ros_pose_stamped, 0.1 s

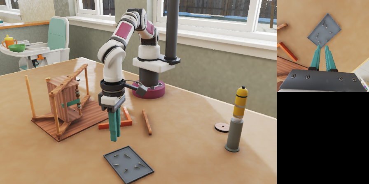R 476 289 859, 1 0 -100, 90 43 1, 14. Camera 865 758 1261, -66 -64 -40, -69 72 0
pose: {position: {x: 0.4762, y: 0.2890, z: 0.8587}, orientation: {x: 0.536, y: 0.844, z: 0.004, w: 0.001}}
gripper: {position: 0.0144}

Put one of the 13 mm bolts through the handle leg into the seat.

pose: {position: {x: 0.4791, y: 0.2995, z: 0.8494}, orientation: {x: 0.406, y: 0.914, z: 0.006, w: 0.006}}
